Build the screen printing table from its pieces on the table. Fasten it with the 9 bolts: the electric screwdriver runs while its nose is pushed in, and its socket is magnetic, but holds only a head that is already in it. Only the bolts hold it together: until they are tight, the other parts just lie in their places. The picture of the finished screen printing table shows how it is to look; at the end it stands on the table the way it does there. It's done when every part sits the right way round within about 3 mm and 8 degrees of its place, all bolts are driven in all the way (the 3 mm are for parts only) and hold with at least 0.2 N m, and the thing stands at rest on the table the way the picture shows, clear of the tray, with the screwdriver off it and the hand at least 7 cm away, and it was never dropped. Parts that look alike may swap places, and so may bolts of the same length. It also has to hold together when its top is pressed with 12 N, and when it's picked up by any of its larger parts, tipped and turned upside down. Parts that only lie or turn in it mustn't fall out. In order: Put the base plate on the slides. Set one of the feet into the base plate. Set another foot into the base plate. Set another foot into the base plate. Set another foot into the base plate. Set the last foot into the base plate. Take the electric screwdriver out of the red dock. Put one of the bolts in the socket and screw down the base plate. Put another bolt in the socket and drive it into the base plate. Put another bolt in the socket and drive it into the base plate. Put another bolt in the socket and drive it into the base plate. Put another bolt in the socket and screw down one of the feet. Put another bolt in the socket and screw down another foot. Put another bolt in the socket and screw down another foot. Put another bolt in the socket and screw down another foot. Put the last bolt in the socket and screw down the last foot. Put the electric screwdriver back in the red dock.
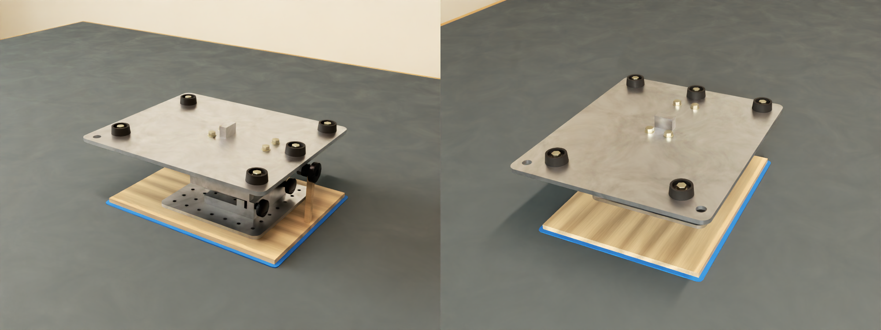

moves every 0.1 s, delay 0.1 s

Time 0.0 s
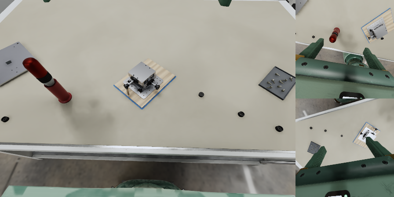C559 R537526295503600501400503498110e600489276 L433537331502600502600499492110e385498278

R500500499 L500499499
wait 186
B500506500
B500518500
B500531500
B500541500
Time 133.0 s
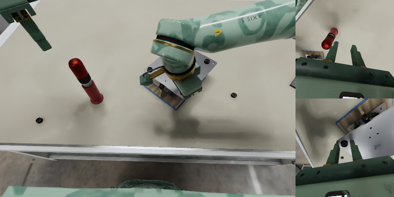C559 R526598310532594513455503589029e580526304 L432558324498600500442498581036e378525283

hold
hold
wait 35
R500499499
R500494499
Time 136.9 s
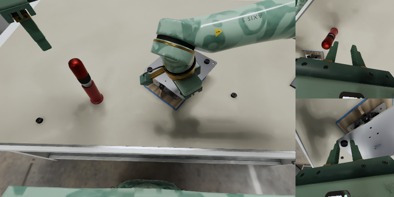C559 R526598310532594513455503589029e580526304 L432558324498600500442498581036e378525283

R499487500500499500506
R489485502498490501500
R475487504495478503500
R467490506494470504500
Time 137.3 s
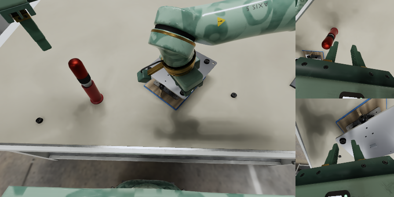C559 R523593311529595514446505584035e579523304 L432558324498600500442498581036e378525283

R464493507494466505500
R463495507495465505500
R463495507497465504500e484502503
R463495506498465504500
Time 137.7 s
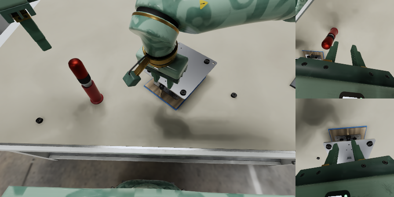C559 R508590314516597517412506547035e572520305 L432558324498600500442498581036e378525283

R463496505499465504500
R463496506501465504500
R462496507503464504500
R463496506504464503500
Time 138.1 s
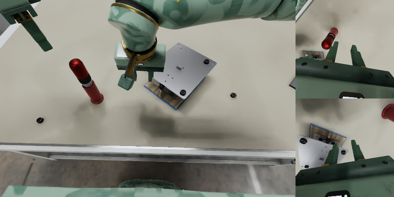C559 R493589318501598521400502495035e564521306 L432559325498600500442498581036e378525283

R463495504505465503500
R464495504506466503500
R465496504507468503500
R473497504507475502500e489506501
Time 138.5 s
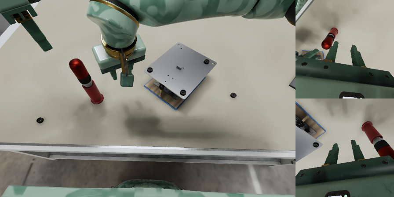C559 R477588322485596525416501446035e557521307 L432559325498600500442498581036e378525283

R481497504506482502500
R490498502503490501500
hold
hold
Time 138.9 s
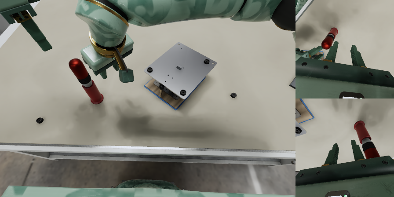C559 R470587324478594527431504428035e553522307 L432558324498600500442498581036e378525283

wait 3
B500499500
B500493500
B500484500
B500475500
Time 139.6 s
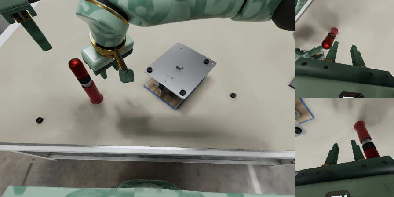C559 R471587324478594527431504428035e554522307 L432559324498600500442499581036e379525283

B500467500
B500459501
B500451501
B500444500
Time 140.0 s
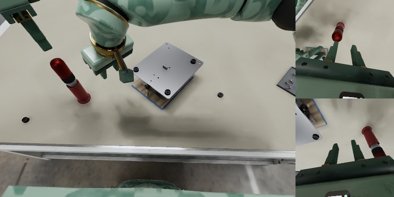C559 R470587324478594527431504428035e553522307 L432559324498600500442499581036e378525283

B500439500
B500435501
B500433501
B500431500
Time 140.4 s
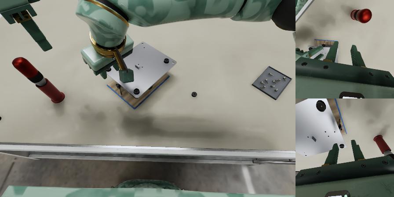C559 R470587324478594527431504428035e553522307 L432559324498600500442498581036e378525283

B500431500
B500432501
B500434501
B500438500
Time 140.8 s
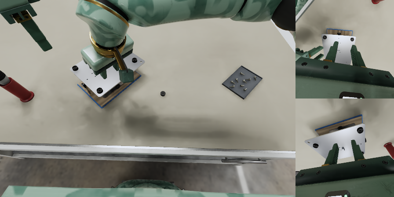C559 R470587324478594527431504428035e553522307 L432558324498600500442498581036e378525283

B500443500
B500449500
B500456500
B500464500
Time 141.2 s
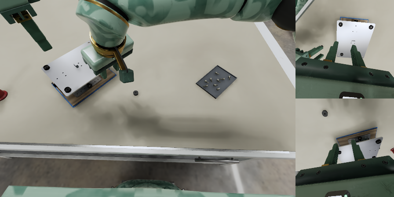C559 R470587324478594527431504428035e553522307 L431558324497600500442498581036e378525283

B500473501
B500482501
B500491500
hold
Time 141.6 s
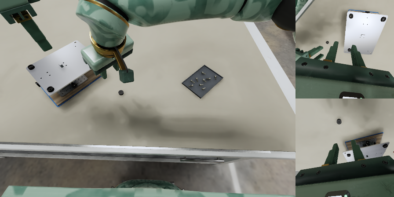C559 R470587324478594527431504428035e553522307 L431558324497600500442498581036e378525283

hold
hold
hold
hold
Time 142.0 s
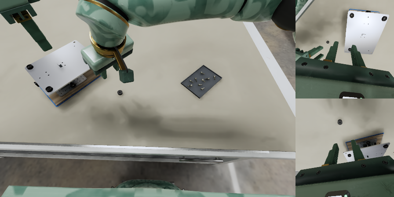C559 R470587324478594527431504428035e553522307 L432558324498600500442498581036e378525283

hold
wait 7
R500501499
R501506499
R501513500
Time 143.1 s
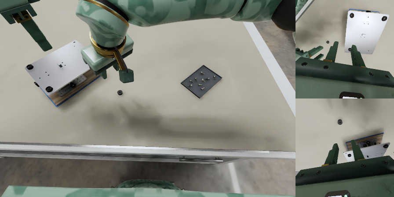C559 R470587324478594527430504428035e553522307 L432558324498600500442498581036e378525283

R502522501
R502529501
R501533501
R500531501
